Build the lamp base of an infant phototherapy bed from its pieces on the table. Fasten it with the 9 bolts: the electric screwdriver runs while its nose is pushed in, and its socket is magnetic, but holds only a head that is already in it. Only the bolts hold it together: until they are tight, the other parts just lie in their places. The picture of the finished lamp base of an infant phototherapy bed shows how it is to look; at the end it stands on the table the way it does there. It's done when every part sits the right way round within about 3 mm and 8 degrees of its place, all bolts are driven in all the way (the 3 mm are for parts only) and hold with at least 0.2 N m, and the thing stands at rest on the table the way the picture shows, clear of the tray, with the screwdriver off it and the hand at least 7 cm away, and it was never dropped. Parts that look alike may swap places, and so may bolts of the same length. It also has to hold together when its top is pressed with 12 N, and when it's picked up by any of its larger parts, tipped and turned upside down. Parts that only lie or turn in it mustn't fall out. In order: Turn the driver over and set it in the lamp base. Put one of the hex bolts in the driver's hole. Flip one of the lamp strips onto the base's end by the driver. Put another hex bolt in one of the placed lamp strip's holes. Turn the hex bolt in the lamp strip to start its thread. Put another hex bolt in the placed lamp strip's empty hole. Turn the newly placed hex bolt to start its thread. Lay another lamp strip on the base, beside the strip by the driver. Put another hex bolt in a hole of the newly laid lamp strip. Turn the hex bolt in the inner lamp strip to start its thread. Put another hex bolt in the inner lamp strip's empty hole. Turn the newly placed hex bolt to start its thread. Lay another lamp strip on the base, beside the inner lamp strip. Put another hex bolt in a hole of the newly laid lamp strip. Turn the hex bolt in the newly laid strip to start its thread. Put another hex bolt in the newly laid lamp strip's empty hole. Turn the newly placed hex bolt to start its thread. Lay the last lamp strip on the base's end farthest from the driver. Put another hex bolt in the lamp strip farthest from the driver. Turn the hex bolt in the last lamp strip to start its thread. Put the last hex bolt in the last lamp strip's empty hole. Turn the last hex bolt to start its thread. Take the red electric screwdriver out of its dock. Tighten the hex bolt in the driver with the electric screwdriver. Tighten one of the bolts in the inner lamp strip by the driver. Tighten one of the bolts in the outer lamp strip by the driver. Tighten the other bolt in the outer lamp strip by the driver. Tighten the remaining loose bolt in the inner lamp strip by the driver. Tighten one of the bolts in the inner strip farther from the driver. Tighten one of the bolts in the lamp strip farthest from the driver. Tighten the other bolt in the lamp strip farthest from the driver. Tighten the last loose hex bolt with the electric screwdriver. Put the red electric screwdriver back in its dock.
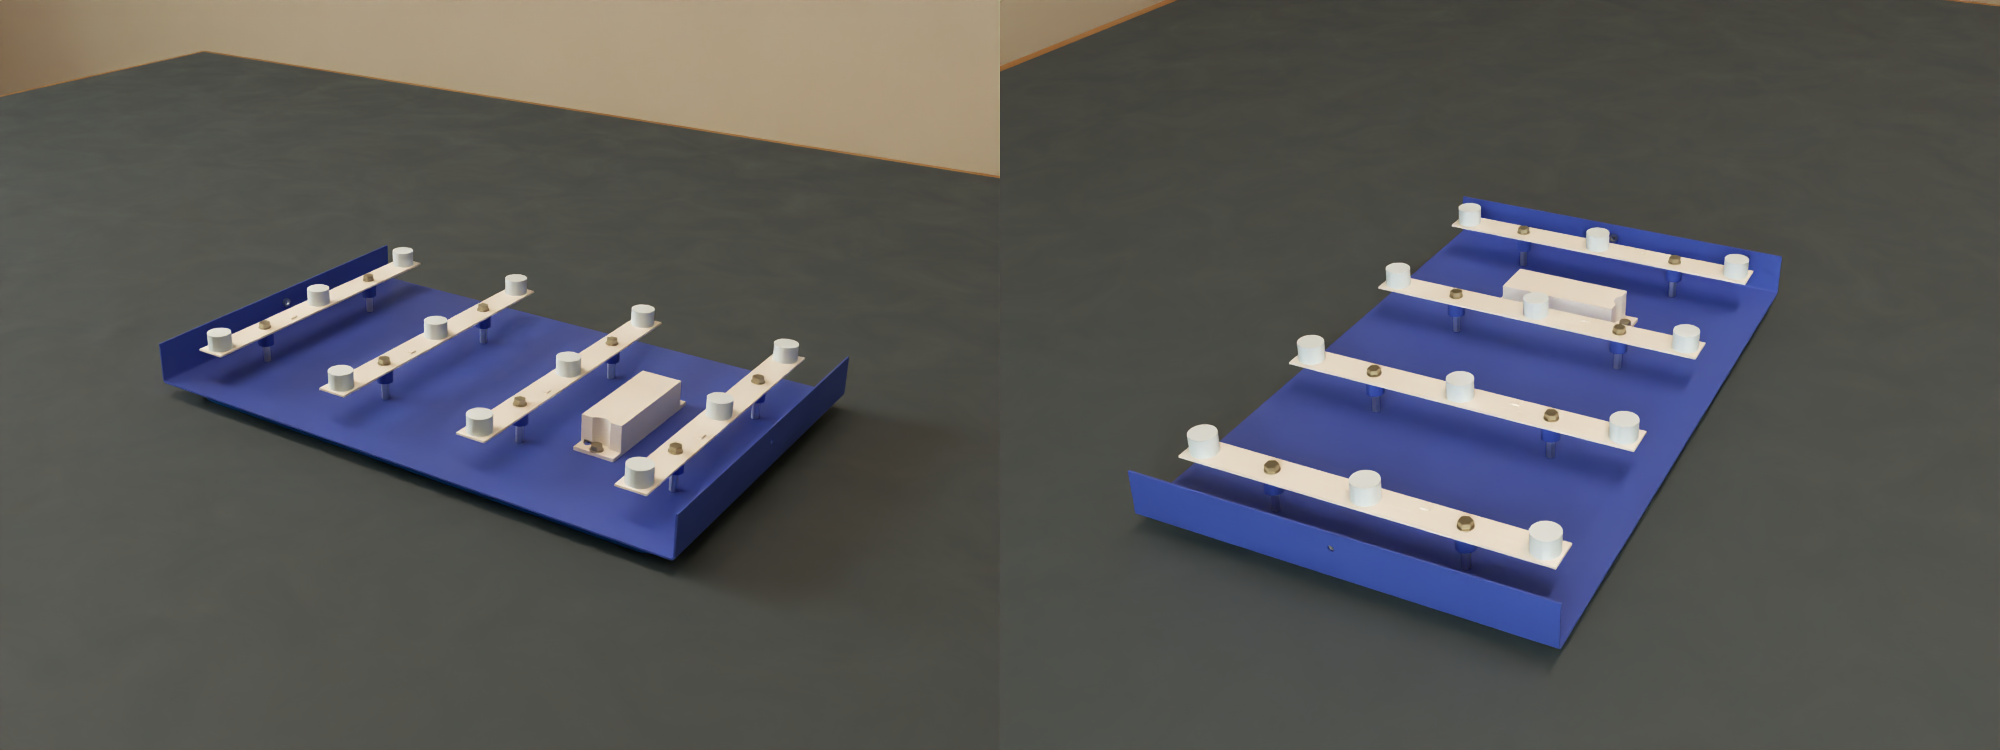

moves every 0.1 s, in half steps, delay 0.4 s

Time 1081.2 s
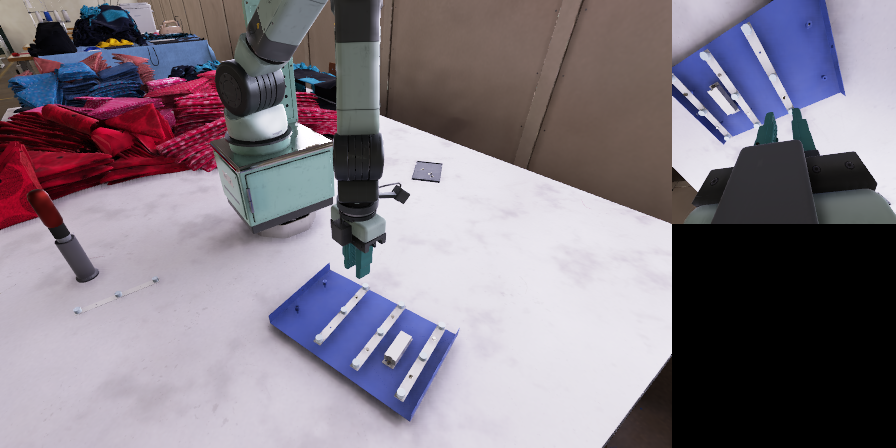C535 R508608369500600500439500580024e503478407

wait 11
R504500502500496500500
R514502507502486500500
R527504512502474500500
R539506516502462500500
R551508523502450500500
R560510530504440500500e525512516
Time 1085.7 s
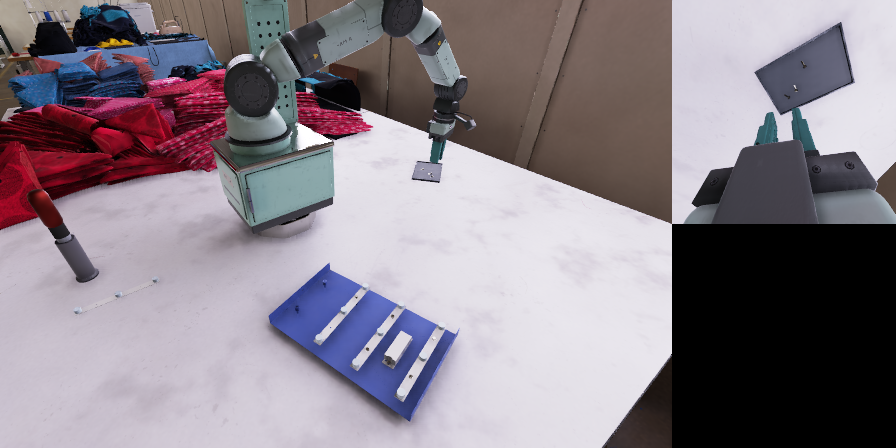C535 R582618513496600500552502586024e534507474

R495498524500482498500
hold
hold
hold
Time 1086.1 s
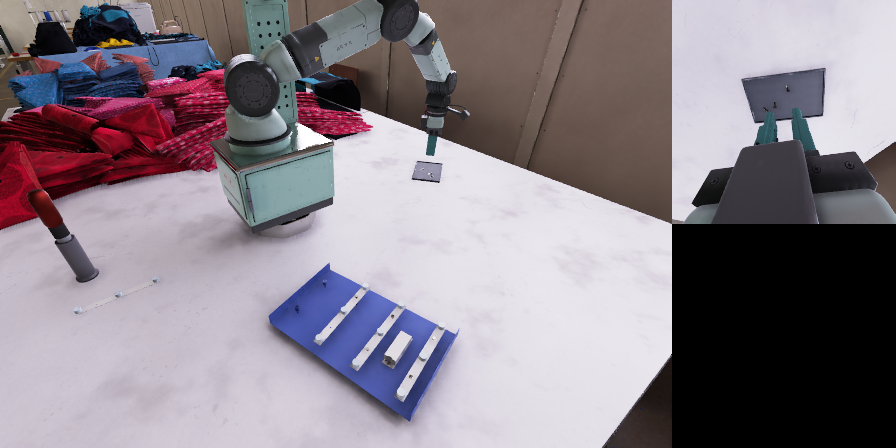C535 R580617525499600500523501597024e533510479

hold
hold
hold
hold
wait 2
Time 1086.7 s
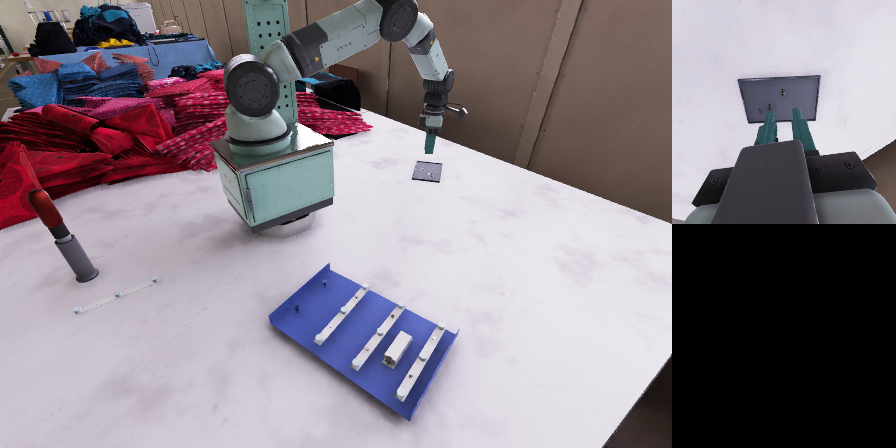C535 R579617526500600500518500598024e533510481

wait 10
R500502502
R500510502
R498522500
R498536500
R500546500
R500548500
R500544500
R500532500
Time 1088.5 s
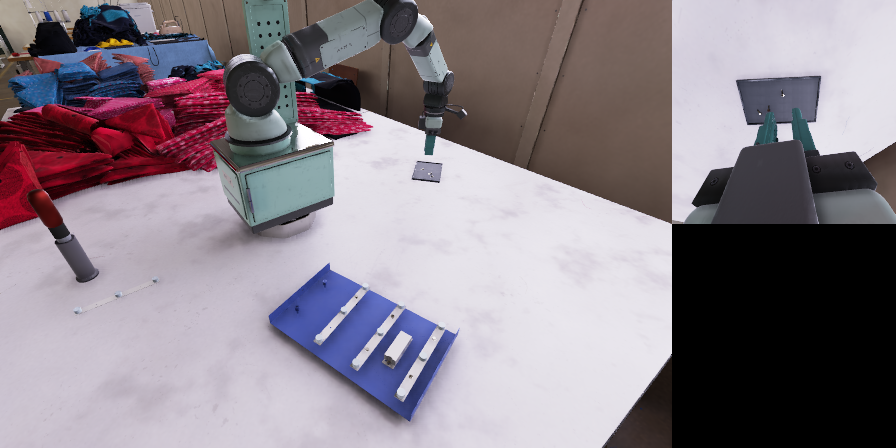C535 R579619526500600500518500598024e533511481

R502518500
hold
hold
hold
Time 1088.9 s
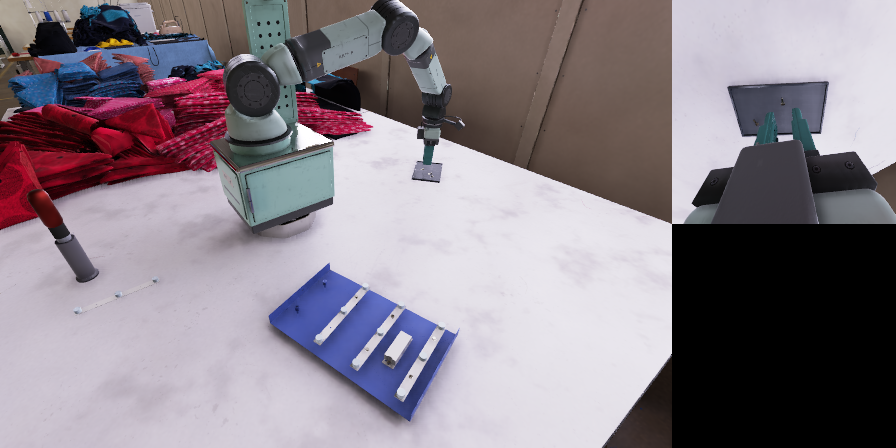C535 R579629527499600500518500598024e534518483

hold
hold
hold
hold
hold
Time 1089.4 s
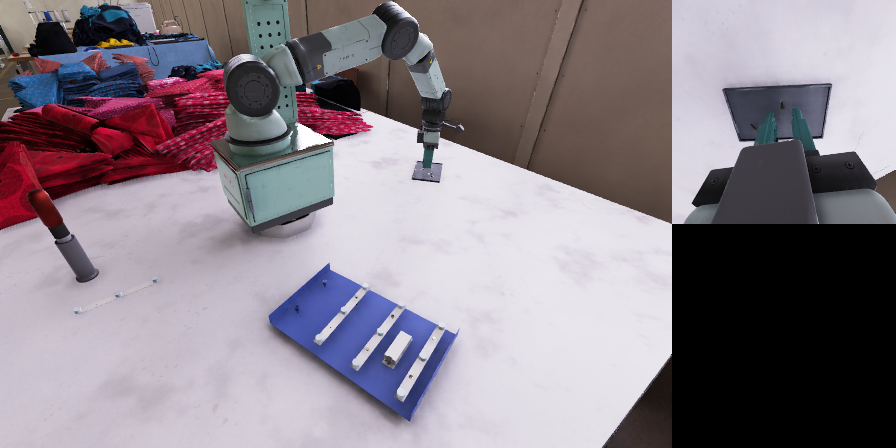C535 R580631527500600500518500598024e535520483

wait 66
R500502500500500500486
R500504500
R500508500
R500510500
R500510500
R500508500e498502506
R500508500
R500510500
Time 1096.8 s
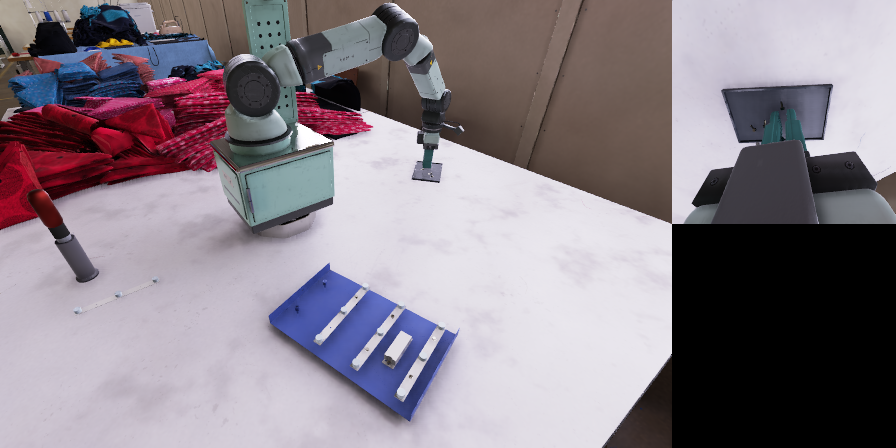C535 R580632527500600500518500598010e535520483

R500510498
hold
hold
hold
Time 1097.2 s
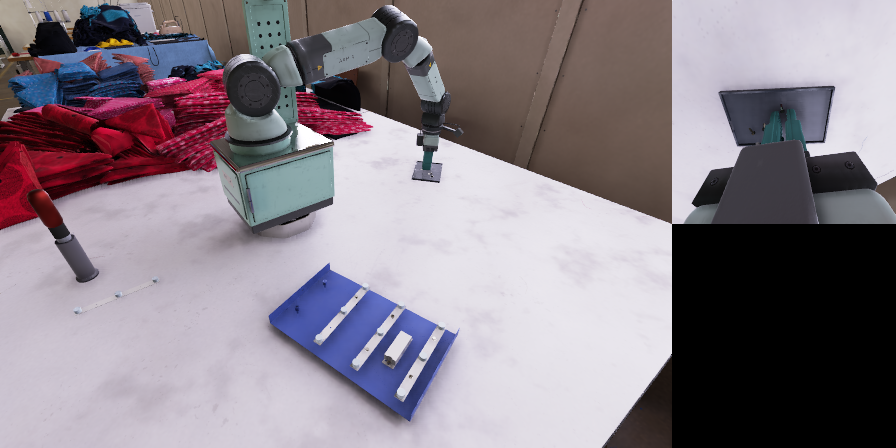C535 R580634527500600500518500598010e535522484

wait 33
R500500500500500500497
hold
hold
R500500500500500500497
hold
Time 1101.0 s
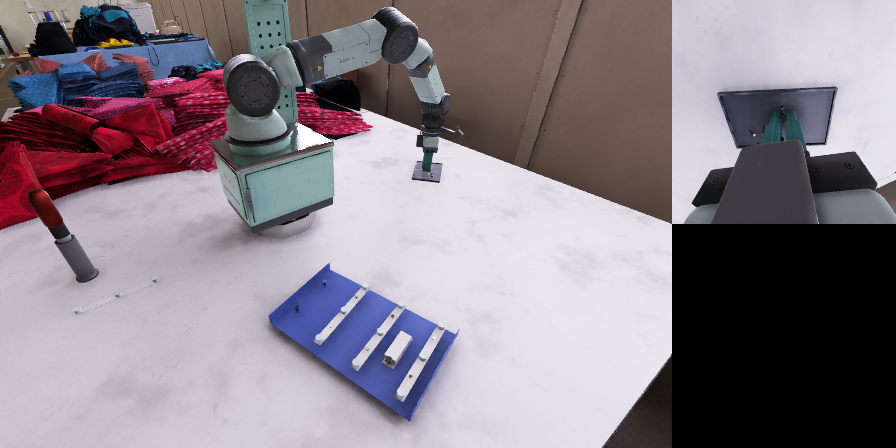C535 R579635526500600500518500598010e535522484

hold
hold
hold
hold
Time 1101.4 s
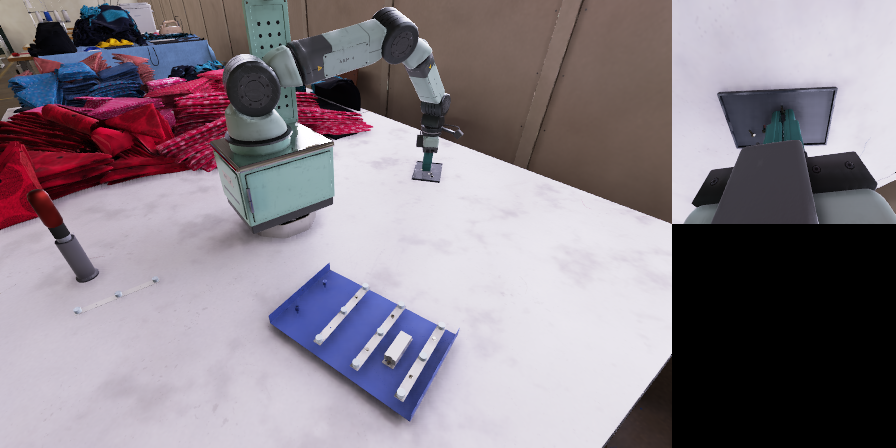C535 R579635526500600500518500598006e535522484

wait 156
R500496500
R500490500
R498476498500502500500
R497466492500504500500
R495458478500512496500
R491458457499524492500
R484464433497538488500
R477476414497548484500
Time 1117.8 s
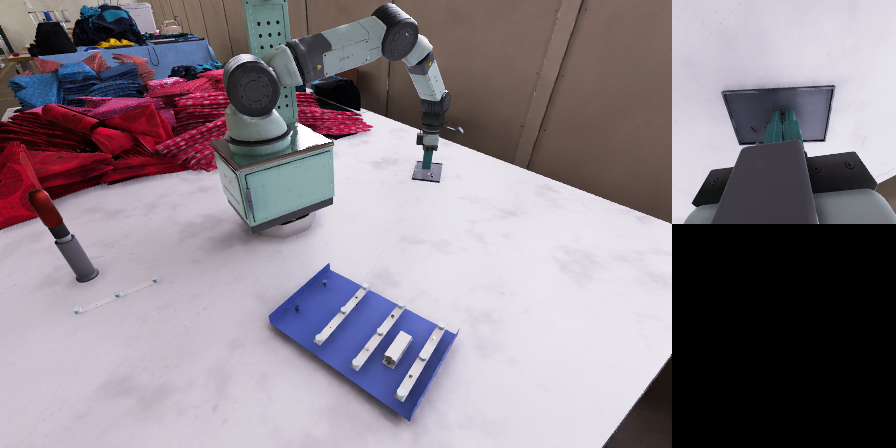C535 R579632526500600500519500598006e535521484

R474482402499552482500
R470482398501554482500
R470484398503556484500
R470486402503556484500
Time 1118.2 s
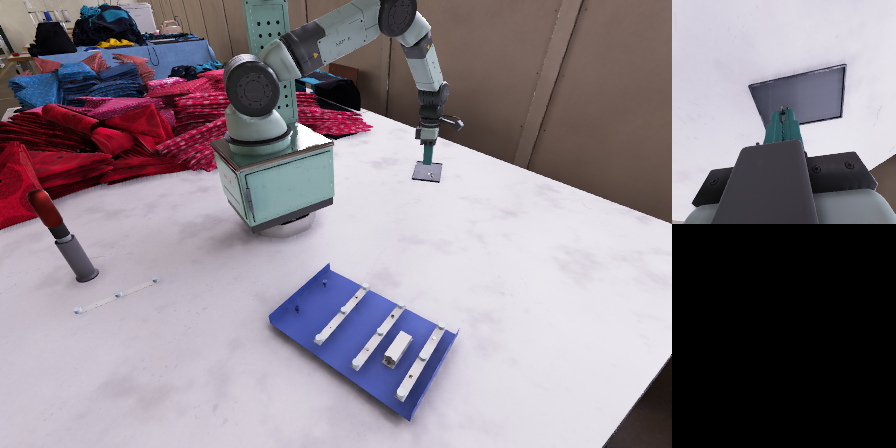C535 R577624516506600498538499593006e532508481

R470488402505556484500
R470490404507554484500
R466488402509554487500
R464488404511554489500
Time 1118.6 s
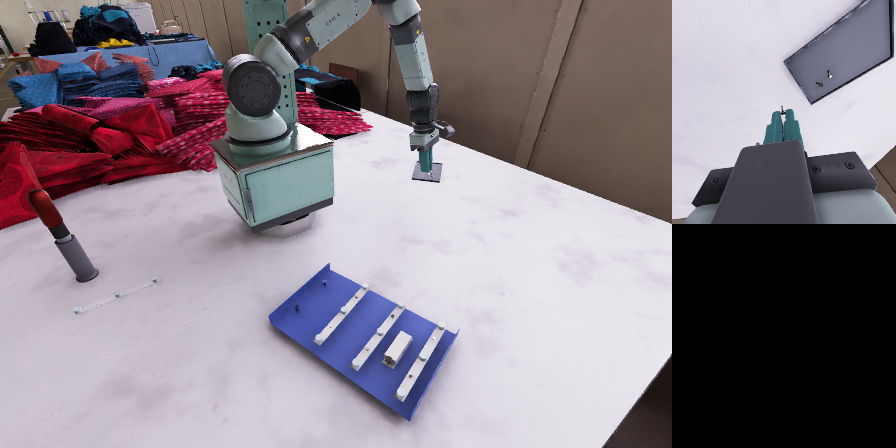C535 R571621495518598495570491571006e524493480

R462488399512556493500
R459492391516558497500
R458494395520556503500
R456496399523556509500
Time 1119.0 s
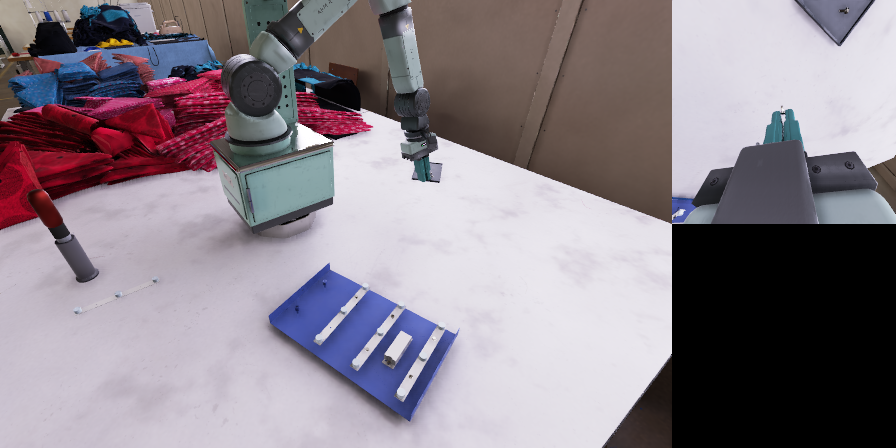C535 R564618475525596493590479539006e519487481

R454496401525556514500
R450494403525556518500
R450496405525554520500
R450500405525556524500
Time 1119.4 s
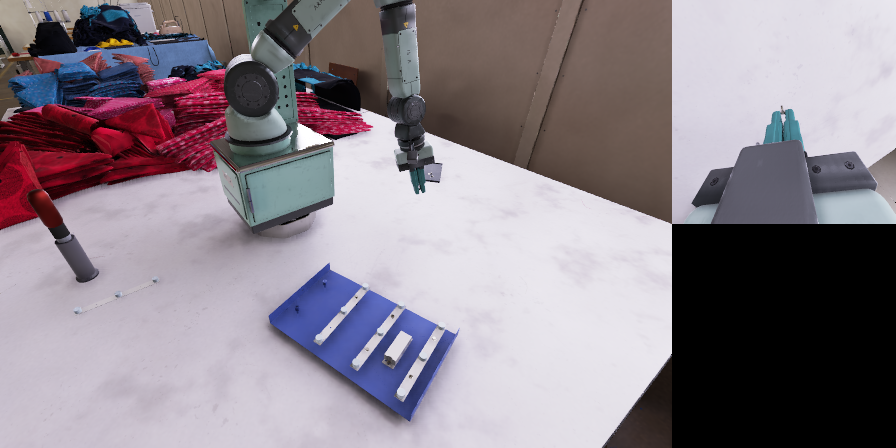C535 R556617454524597495597476497006e520482466

R452502409522554527500e460514371
R449502411518554529500
R448502409516554531500
R446504406516554535500
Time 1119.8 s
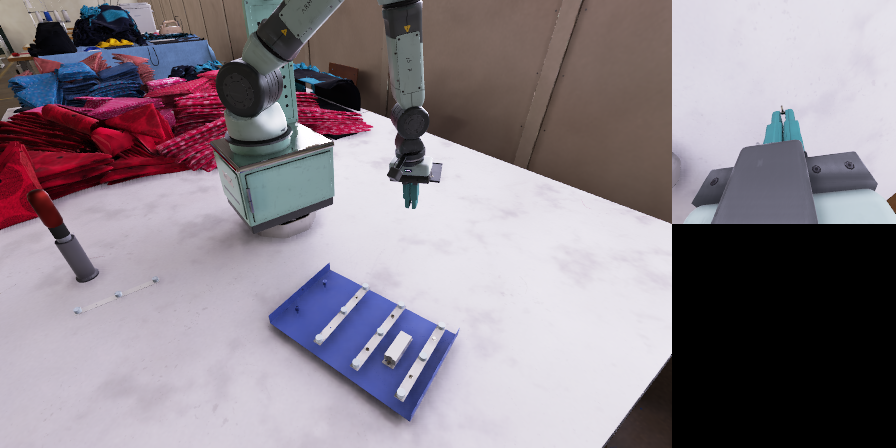C535 R545616431509599507587495452006e515480425

R446504408514554539500
R444502408509554541500
R441502412507550543500
R438502410505550548500
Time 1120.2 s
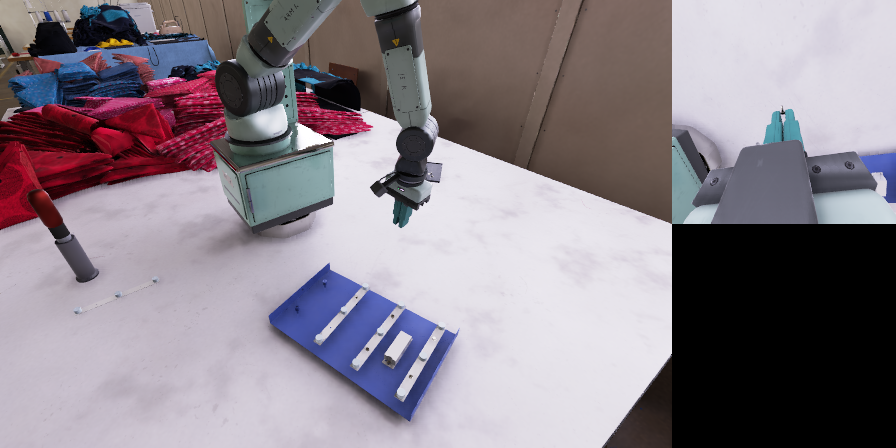C535 R535616413492598519561520423006e508483407

R438502410503548550500
R440502410501546554500
R438502408498544556500
R436502408496542560500
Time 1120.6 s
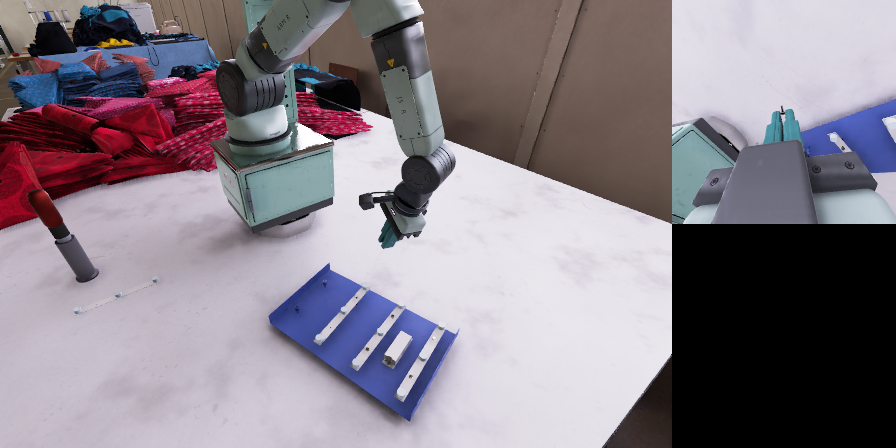C535 R524617396475592530526536410006e507489399

R433500412492538560500
R431502412490536563500
R437504416488532563500
R445510422490526560500
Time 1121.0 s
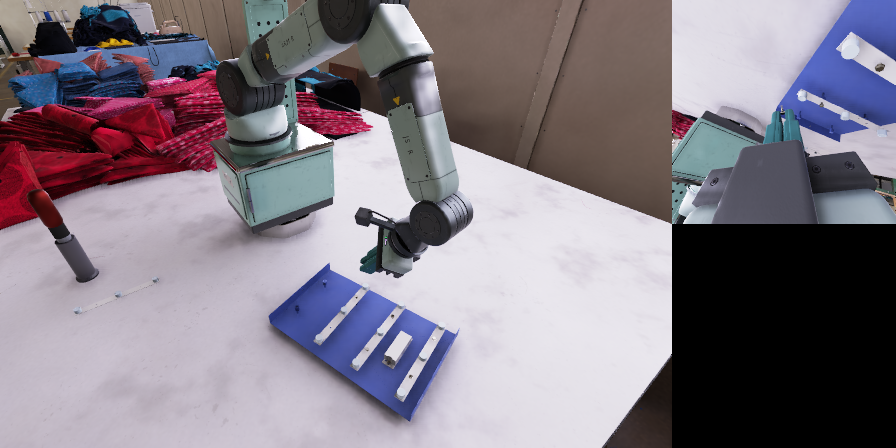C535 R510617375451576543476536410006e511507390

R456518439491518546500
R465526458494512534500
R481524477497506518500
R491520491
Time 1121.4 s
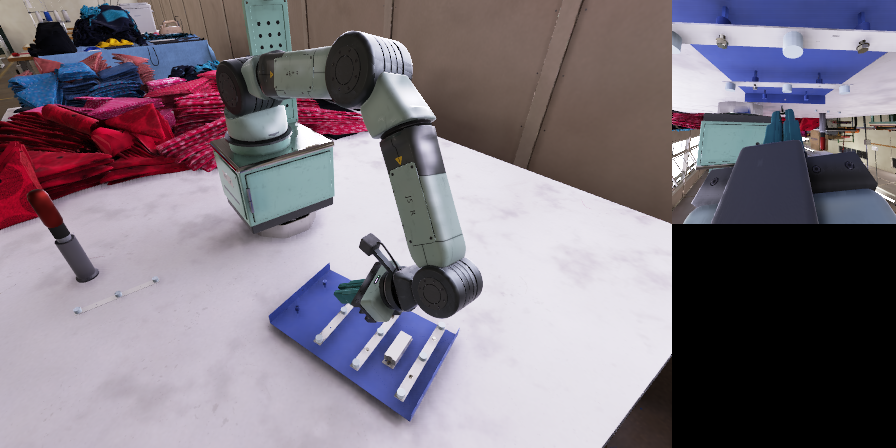C535 R499617360436557551447515417006e512524384

R500512498
R500506500
hold
hold
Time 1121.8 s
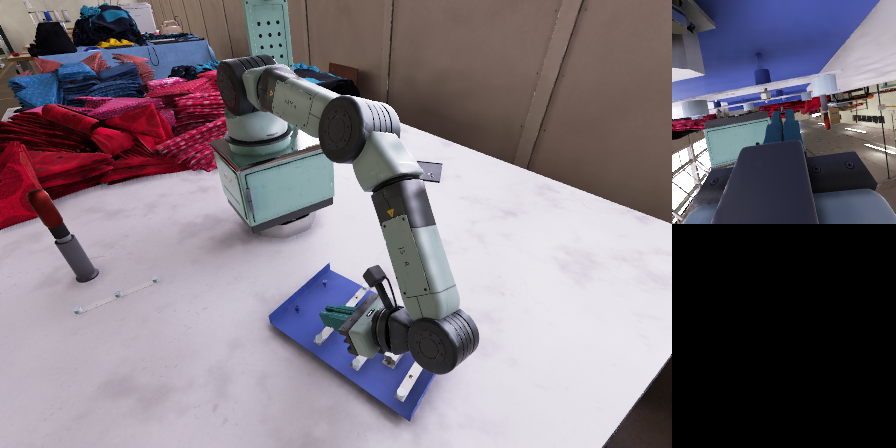C535 R493621352429545555439500421006e509544378

hold
hold
hold
hold
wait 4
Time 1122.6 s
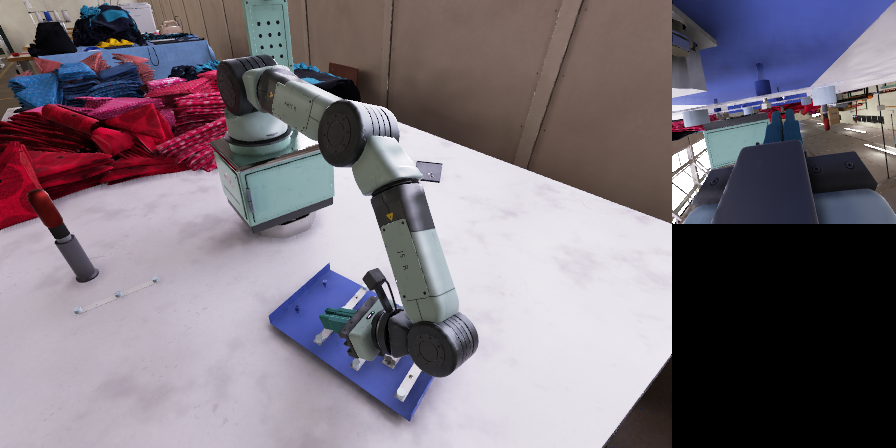C535 R493622352429545555439500421006e509546378

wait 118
R500502500
R500504500
hold
hold
hold
hold
hold
hold
hold
hold
hold
hold
hold
hold
hold
hold
hold
hold
hold
hold
hold
hold
hold
hold
hold
hold
hold
hold
hold
hold
hold
hold
hold
hold
hold
hold
hold
hold
hold
hold
R502500502
hold
hold
hold
hold
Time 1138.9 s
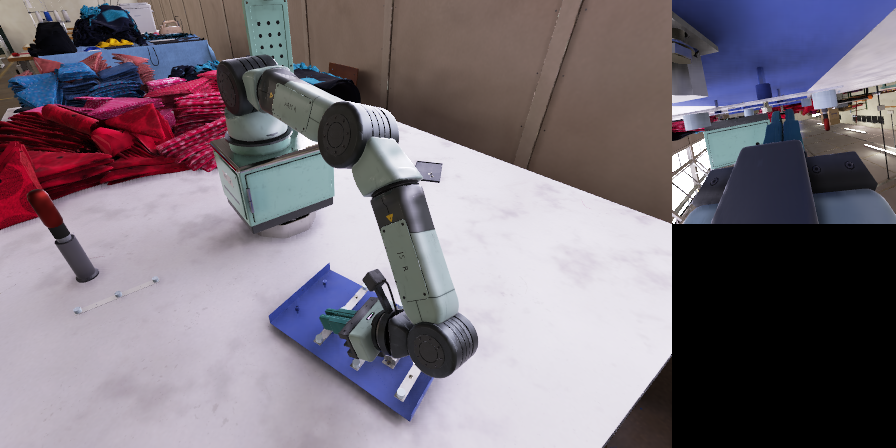C535 R493623352429545555439500421006e509546378

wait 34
R500504500
R500506500
R500506500
R498504500
hold
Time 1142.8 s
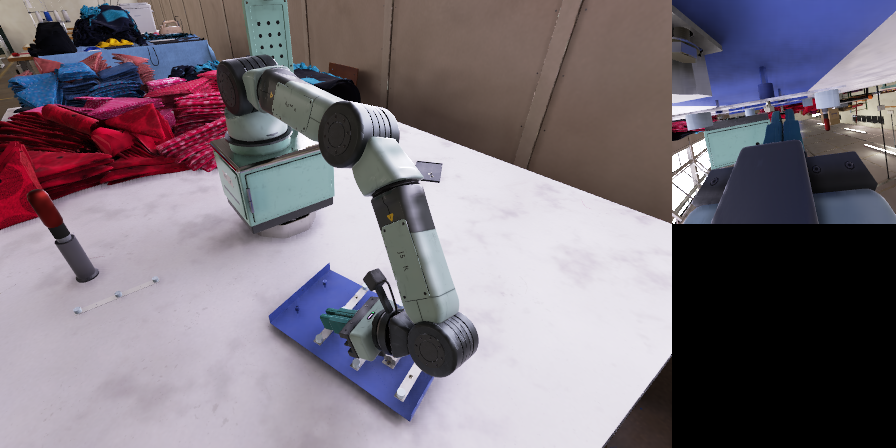C535 R493623352429545555439500421006e509546378

R496502502
R498502502
hold
R500502500
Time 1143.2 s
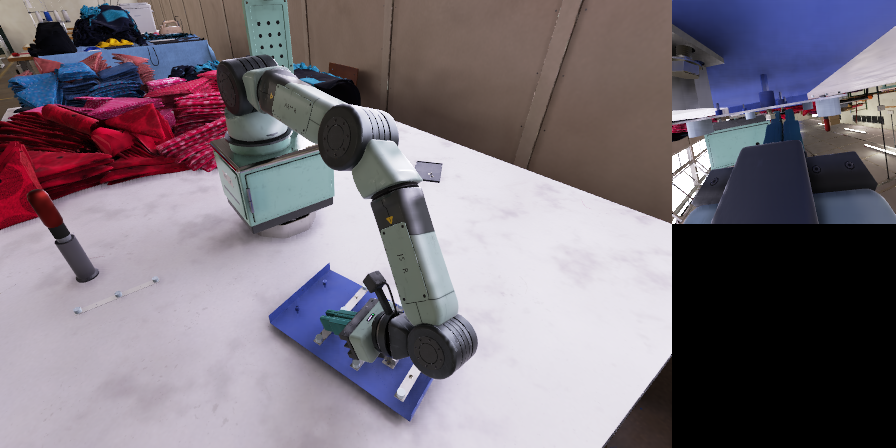C535 R493624352429545555439500421006e508547378

hold
hold
hold
hold
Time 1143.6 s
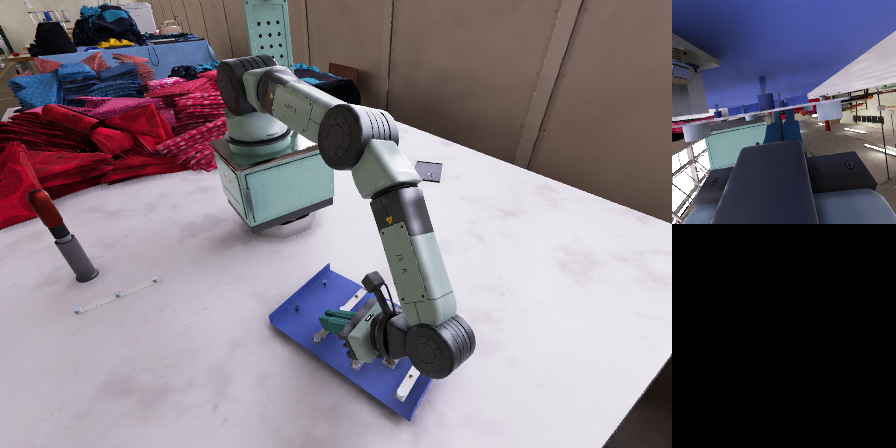C535 R493624352429545555439500421006e508547378

hold
hold
hold
hold
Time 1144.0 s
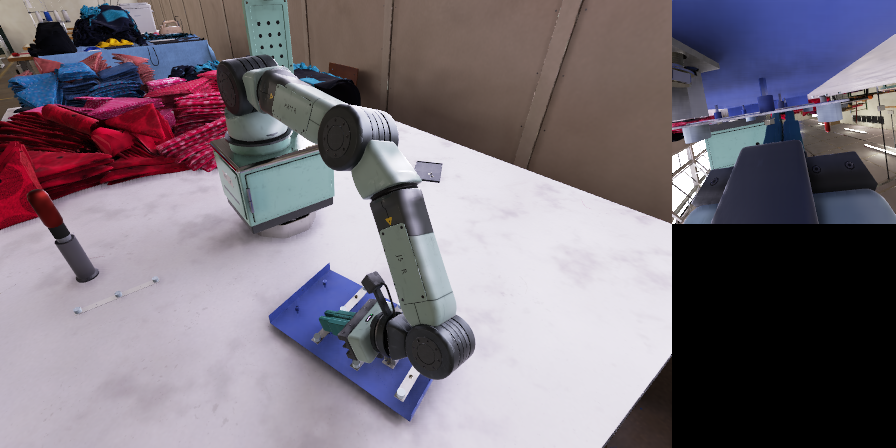C535 R492625352429545555439500421006e508547378

hold
hold
hold
hold
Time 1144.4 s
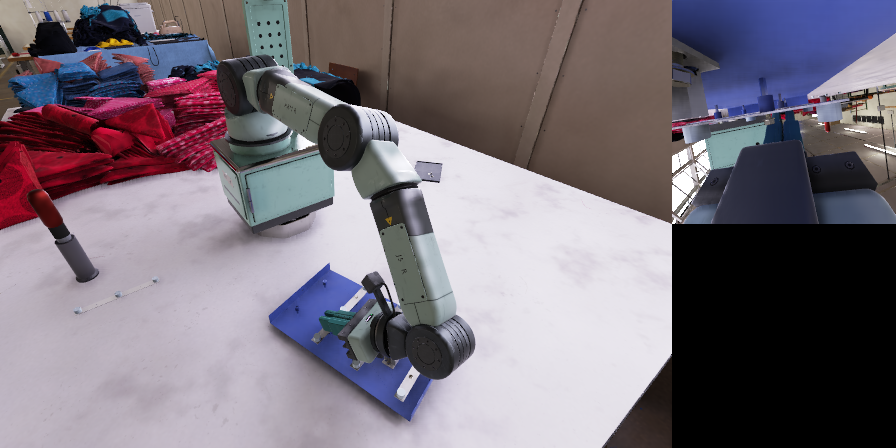C535 R492625352429545555439500421006e508547378

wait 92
R500502500
hold
R500504498
hold
hold
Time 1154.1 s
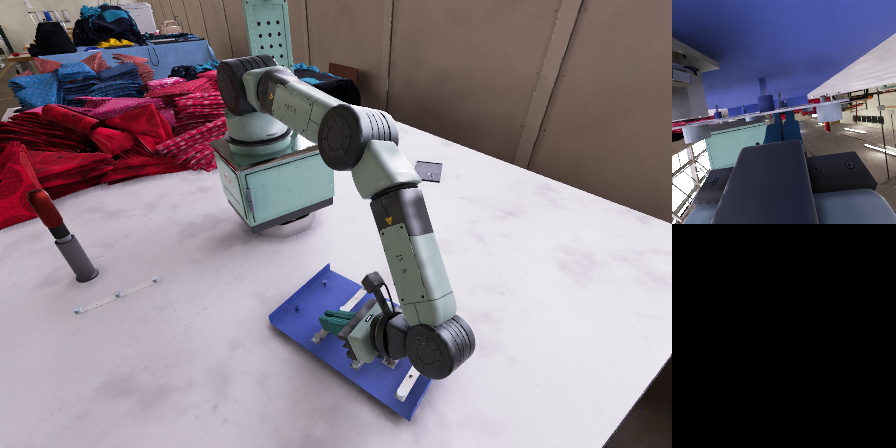C535 R492625352429545555439500421006e508547378

R496502500
R496502502
hold
R498502504
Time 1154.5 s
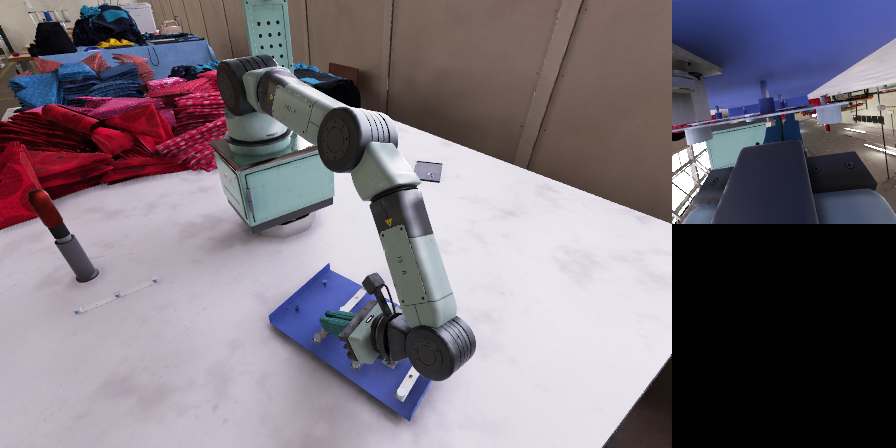C535 R493625352429545555439500421006e508548378

R498504504
R500504504
hold
R502504502
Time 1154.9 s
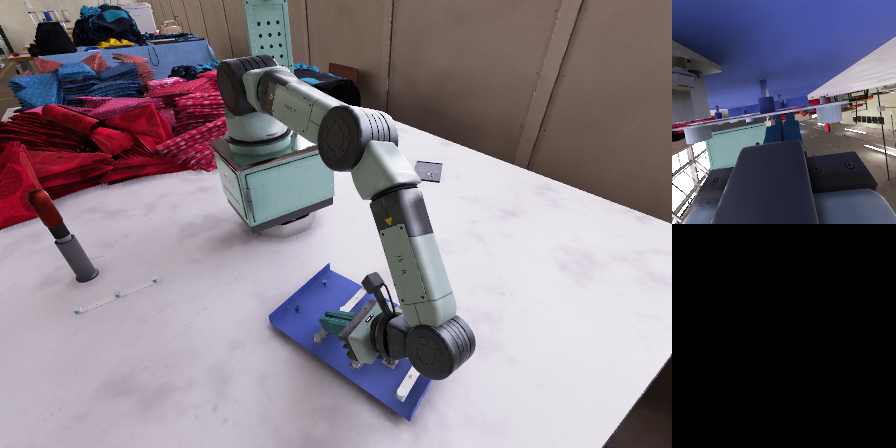C535 R493625352430545555439500421006e508547378

hold
R500502500
hold
R500504500
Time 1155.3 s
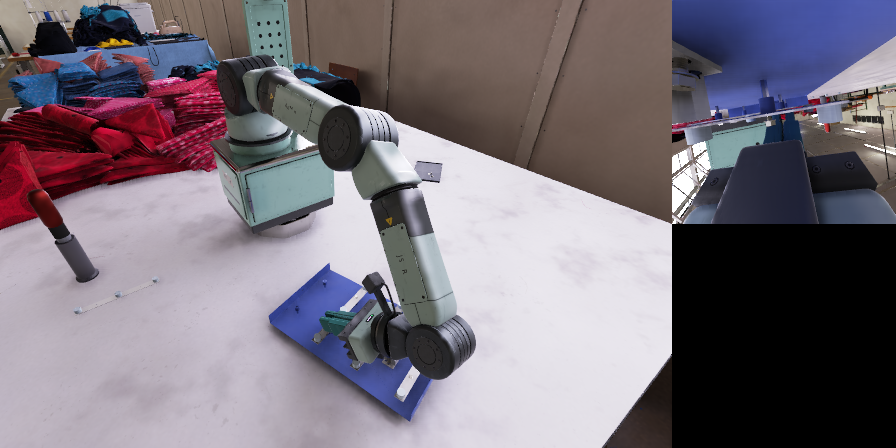C535 R493625352429545554439500421006e508547378

hold
hold
R500502500500500500505
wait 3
R500498500
